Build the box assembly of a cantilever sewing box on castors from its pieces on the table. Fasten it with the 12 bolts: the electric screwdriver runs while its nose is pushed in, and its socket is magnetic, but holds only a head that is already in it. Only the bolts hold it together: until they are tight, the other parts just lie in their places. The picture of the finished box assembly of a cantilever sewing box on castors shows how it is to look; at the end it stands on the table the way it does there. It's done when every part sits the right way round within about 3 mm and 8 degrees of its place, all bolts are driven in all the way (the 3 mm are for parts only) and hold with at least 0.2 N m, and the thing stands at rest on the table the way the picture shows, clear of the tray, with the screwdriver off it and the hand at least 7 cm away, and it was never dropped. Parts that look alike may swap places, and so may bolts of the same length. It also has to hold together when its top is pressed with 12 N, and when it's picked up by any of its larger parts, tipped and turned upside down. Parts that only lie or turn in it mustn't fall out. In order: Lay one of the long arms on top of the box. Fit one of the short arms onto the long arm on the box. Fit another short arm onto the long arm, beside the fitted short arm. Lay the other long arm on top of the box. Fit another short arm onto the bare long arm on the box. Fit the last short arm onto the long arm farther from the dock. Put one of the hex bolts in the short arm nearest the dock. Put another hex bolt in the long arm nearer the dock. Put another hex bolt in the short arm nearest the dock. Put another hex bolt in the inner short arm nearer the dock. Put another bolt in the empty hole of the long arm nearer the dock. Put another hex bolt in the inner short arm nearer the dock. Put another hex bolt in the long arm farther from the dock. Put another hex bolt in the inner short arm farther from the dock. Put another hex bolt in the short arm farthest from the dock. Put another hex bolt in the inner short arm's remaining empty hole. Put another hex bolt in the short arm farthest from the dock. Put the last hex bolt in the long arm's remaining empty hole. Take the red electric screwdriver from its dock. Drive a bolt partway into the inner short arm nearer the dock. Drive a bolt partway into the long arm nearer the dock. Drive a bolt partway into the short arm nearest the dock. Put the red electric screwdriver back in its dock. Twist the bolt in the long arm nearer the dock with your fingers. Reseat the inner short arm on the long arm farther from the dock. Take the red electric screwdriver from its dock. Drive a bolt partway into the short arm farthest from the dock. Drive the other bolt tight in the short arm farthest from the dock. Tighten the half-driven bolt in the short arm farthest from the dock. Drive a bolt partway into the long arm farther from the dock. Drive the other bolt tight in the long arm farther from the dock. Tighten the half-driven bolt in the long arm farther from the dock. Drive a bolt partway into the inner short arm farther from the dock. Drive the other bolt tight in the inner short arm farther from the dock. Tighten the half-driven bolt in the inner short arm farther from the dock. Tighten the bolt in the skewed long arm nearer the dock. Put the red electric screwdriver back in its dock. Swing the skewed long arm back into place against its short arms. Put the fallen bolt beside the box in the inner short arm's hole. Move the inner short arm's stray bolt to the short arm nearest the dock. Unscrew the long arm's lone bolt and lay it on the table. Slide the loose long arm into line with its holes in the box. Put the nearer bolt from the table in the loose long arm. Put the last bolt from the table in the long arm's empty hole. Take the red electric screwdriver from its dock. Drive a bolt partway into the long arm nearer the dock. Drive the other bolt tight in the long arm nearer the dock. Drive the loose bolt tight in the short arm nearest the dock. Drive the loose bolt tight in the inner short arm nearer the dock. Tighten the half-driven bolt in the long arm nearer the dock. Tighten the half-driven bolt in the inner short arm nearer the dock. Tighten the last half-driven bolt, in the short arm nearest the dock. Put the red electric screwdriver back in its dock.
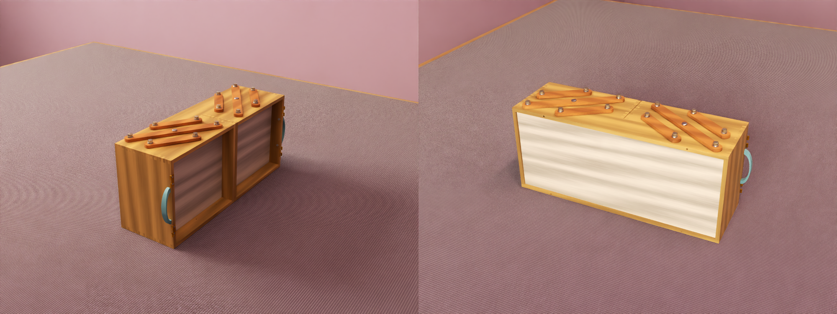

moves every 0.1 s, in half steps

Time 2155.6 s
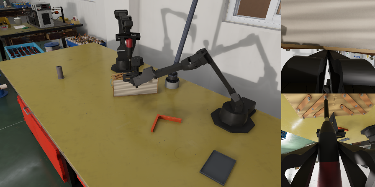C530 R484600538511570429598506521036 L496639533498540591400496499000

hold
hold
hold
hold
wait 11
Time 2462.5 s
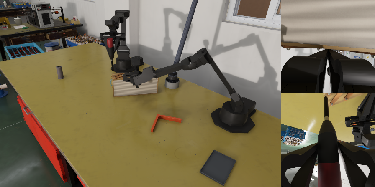C530 R457596528491567427600504491036 L497638533498541591400497499000

R402452548491534500500 L504408482498496505500
R387462557490540502500 L510410467493490501530
R377476565495544502500 L521420444486486492500
R373484568495546502500 L532432422479478484500
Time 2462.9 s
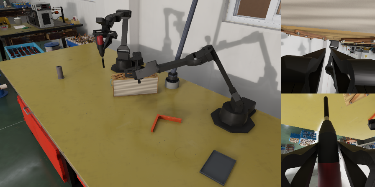C530 R442595534478567429596504473036 L499631530497545589400501496010

R372486570494544504500 L544442401472472479500
R371486569494544504500 L555446387467466476500
R371486567494544504500 L561448378463462475500
R372484566491546505500 L562450375461456474500
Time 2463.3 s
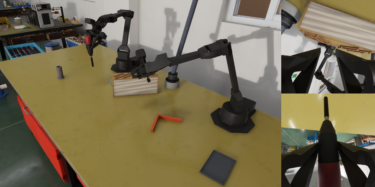C530 R419597546460568439586505448036 L508626512491563577405518475030

R373484564491544505500 L565454374461452474500
R372482566490544507500 L566456372462448477500
R372484566493544506500 L569458371461446478500
R372486566493544506500 L569458371462442481500
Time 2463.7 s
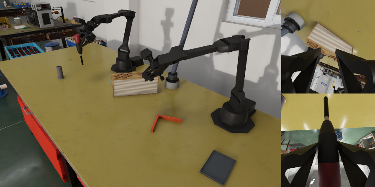C530 R400599557446567450570504429036 L518623492485580558421525445030

R375484565494544508500 L573458375463440484500
R373478564491542509500 L575458380464436486500
R371476563493542510500 L576458383464434488500
R371476563493542510500 L574458382465432491500
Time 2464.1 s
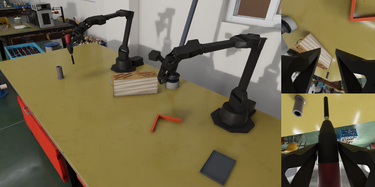C530 R381601568435567464552505415036 L530619474478591534449519416030

R369478562493542510500 L574458378466430493500
R373478559492542512500 L575458376467428496500
R377476559492540512500 L577460377467426501500
R387478557494536513500 L574462384468430503500
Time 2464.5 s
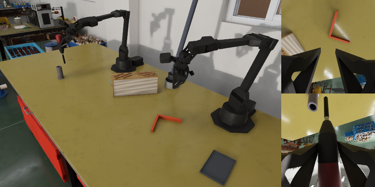C530 R363603578428566480531505405036 L542614455474596507487504401030

R403484551495530511500 L564468400472438505500
R422492542495522511500 L553474416476450505500
R446500528496516509500 L537478436482462505500
R466500518 L525482454487474505500
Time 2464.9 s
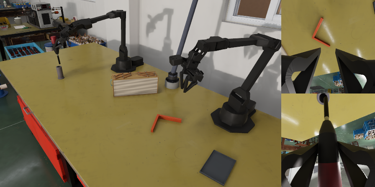C530 R353608584425566490518505402036 L549611442474596488514492401030

R481498509497504507500
R489494504 L508488486496492505500
R494492504
hold
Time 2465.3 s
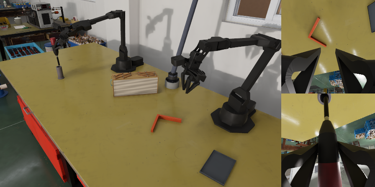C530 R351610585425565490517505402036 L550611440474595485518490402030

hold
hold
hold
hold
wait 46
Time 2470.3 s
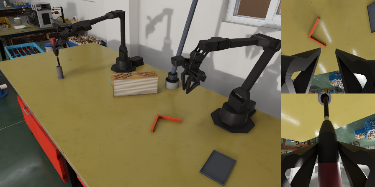C530 R352611585425565490517505402036 L551611440474595485518489402030

hold
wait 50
R496474500
R499474497498500510500
R501476494498498510500
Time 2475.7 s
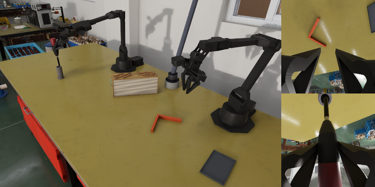C530 R351611585425565491517505402036 L551611440474595485518489402030

R501482492500496511500
R501486487500496511500
R501492487
R500498489
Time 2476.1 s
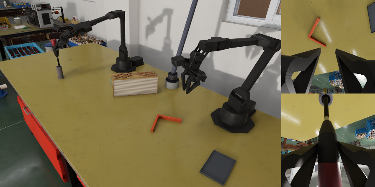C530 R352612585424564491517506402036 L551611440474595485518489402030

R499500488
R498502490499496506500
R498502490
R500506491
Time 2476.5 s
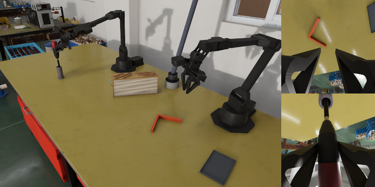C530 R351616585423563491517507402036 L551611440474595485518489402030

R500510489
R500514489
R499520487
R499522487
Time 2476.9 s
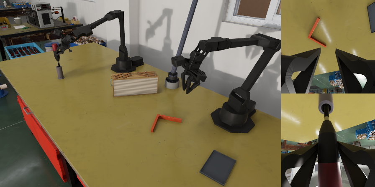C530 R352621585423563491517507402036 L551611440474595485518489402030

R499526488498496504500
R498526490
R497524492
R496522494
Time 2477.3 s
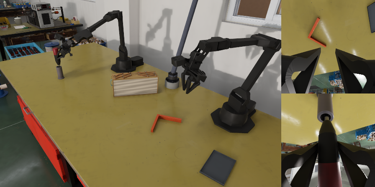C530 R352628584423564491517507402036 L551611440474595485518489402030

R498516495
R497512497
R497506497
R497508497
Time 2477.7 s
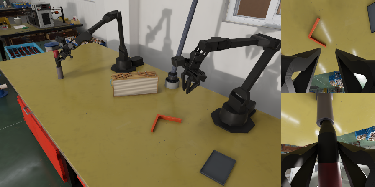C530 R352631584422562490518507402036 L551611440474595485518489402030

R499512497502500501500
R500516500
hold
hold
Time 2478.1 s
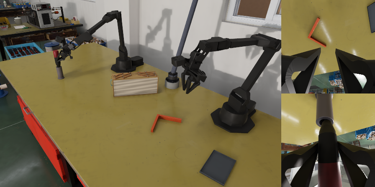C530 R351631584421561490518507402036 L551611440474595485518489402030

hold
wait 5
R503512499
R498484495497500501500
R493452490494498508500
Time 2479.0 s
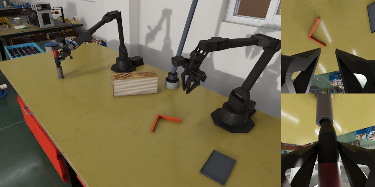C530 R351631584421561490518507402036 L551611440474595485519489402030

R494432489493498510500
R494414489492498512500
R492396488
R492384488492498514500
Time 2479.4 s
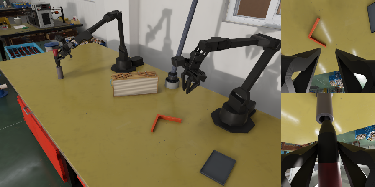C530 R351628584422561490518508402036 L551611440474595485519489402030

R495382491
R496382494
R496380498
R496380500490502513500
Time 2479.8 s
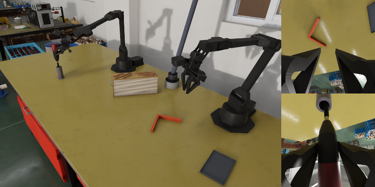C530 R351618583421561490519508402036 L551611440474595485519489402030

R496384505491504511500
R497392507
R499404508493502510500
R498412510493502510500
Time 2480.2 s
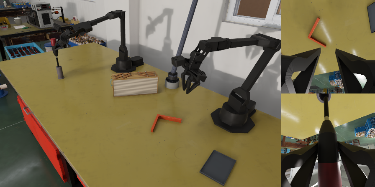C530 R351610584422561490518507402036 L551611440474595485519489402030

R495424511494502508500
R495432511
hold
R495440506
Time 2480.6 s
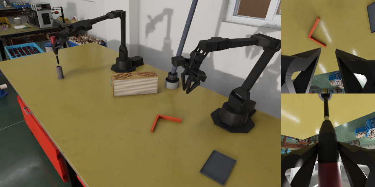C530 R351608585423563491517507402036 L551611440474595485519489402030

hold
R494440504494500513500
hold
hold
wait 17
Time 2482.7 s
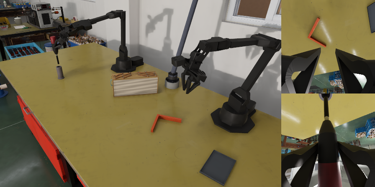C530 R351607585423563491517507402036 L551611440474595485519489402030

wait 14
R497444503
hold
hold
R497448503
R496462500496500509500
R496476498497500507500
R498486495498498505500
R499494493
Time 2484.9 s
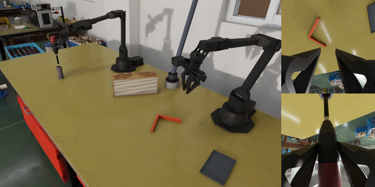C530 R351607585422562492516507402036 L551611440474595485519489402030

R500498491
R500498491
R500496489
R500498489498496505500
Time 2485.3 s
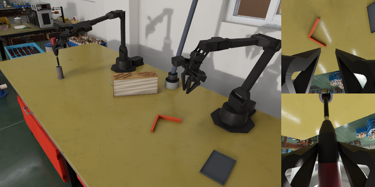C530 R351610585422563492516507402036 L551611440474595485519489402030

R500498489
R500500489
R498500490
R498502490
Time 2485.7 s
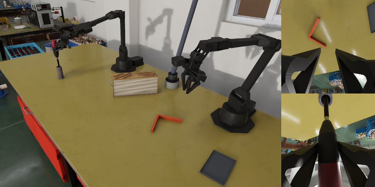C530 R351614585423563491517507402036 L551611440474595485519489402030

R500504491
R500506491
R500510489
R500514489498496504500
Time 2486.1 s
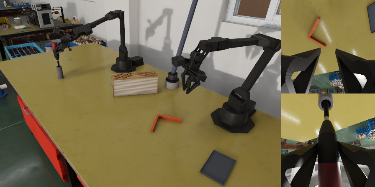C530 R351618585423563491517507402036 L551611440474595485519489402030

R500520489
R498524490
R497528492
R497528492
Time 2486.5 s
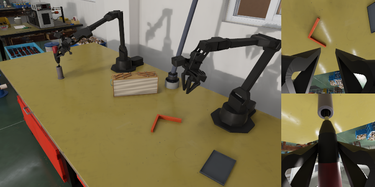C530 R351625584423563491517507402036 L551611440474595485519489402030

R497526492
R497522492
R497518492
R497512492
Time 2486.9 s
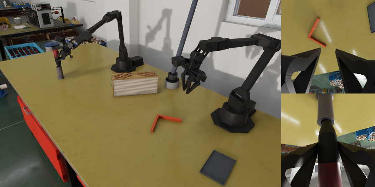C530 R351631584423563491517507402036 L551611440474595485519489402030

R497506492500498504500
R499506493
R501506494
R503504493
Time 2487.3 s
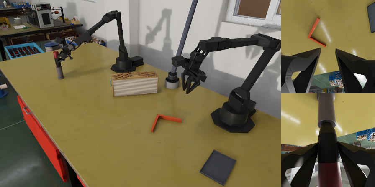C530 R351633585422562491517508402036 L551611440474595485519489402030

hold
hold
R504498491498498499500
hold
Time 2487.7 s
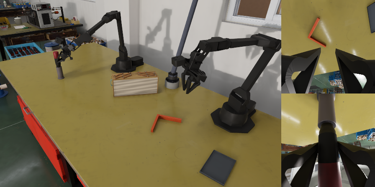C530 R351633585422562491517508402036 L551611440474595485519489402030

hold
hold
hold
hold
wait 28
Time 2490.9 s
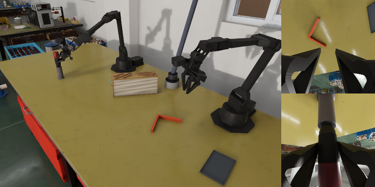C530 R350633585422562491517507402036 L551611440474595485519489402030

R506498492500498500526
hold
R504496491
hold
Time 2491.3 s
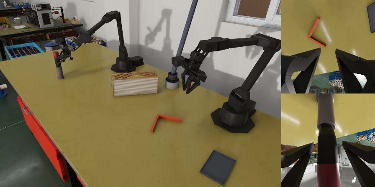C530 R351634584423563491517507402061 L551611440474595485519489402030

hold
hold
R503486493
R504474495498498504500
R512458497498498505500
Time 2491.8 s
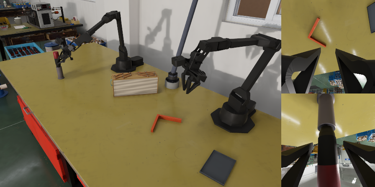C530 R351634584423563491517507402062 L551611440474595485519489402030

R525444498497498507500
R539430500
R555428500
R563428502
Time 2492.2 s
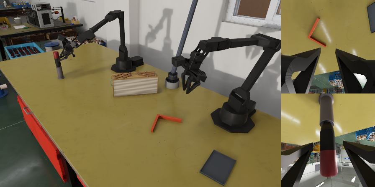C530 R357628585422562491517508402062 L551611440474595485519489402030

R560434503
R554442502
R540454503
R528462501
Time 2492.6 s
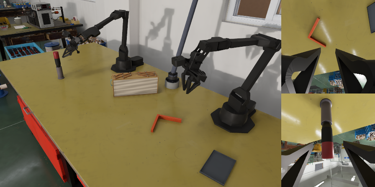C530 R364622586422562491517507402062 L551611440474595485519489402030

R518472499
hold
hold
R504480495
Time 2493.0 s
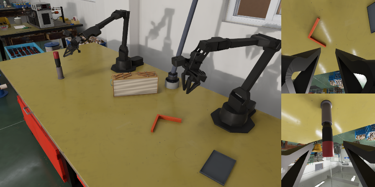C530 R366621587422562491517507402062 L551611440474595485519489402030

hold
hold
hold
hold
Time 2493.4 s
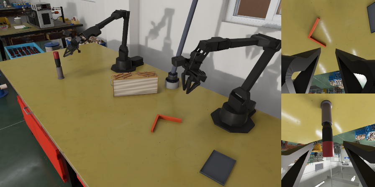C530 R366621587422562491517507402062 L551611440474595485519489402030

hold
hold
hold
hold
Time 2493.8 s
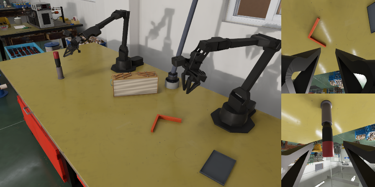C530 R366621587422562491517507402062 L551611440474595485519489402030

done
